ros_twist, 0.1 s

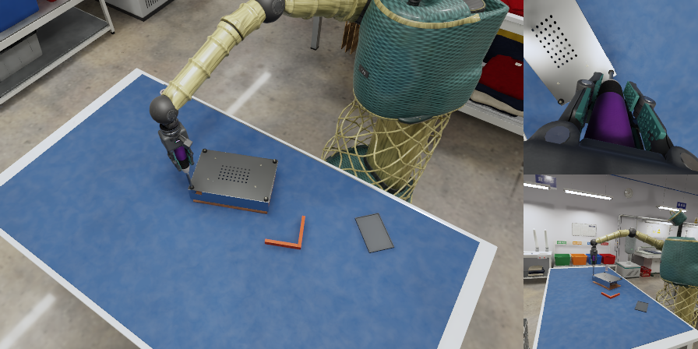R 967 54 1004, -5 10 -99, 99 12 -4, 35. Base. Camera 1093 976 2132, -25 -54 -81, -90 43 -1

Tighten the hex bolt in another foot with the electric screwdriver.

twist: {linear: {x: 0.000, y: 0.000, z: 0.000}, angular: {x: 0.00, y: 0.00, z: 0.00}}
gripper: {position: 0.025}
cmd_vel: {linear: {x: 0.000, y: 0.000}, angular: {z: 0.00}}
